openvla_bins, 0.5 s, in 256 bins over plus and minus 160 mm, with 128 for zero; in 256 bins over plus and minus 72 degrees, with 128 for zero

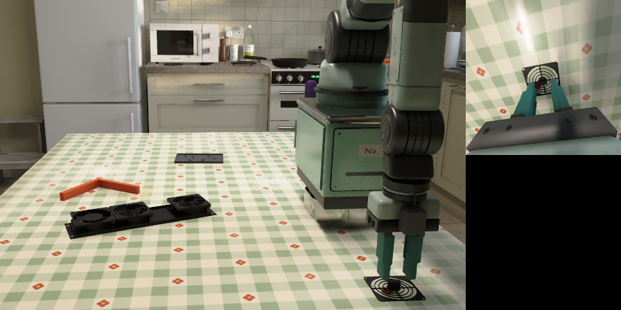R 257 180 767, -1 97 25, 100 -1 7, 31. Camera 400, 1 -97 -25

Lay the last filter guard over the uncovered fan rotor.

127 140 132 128 127 128 38
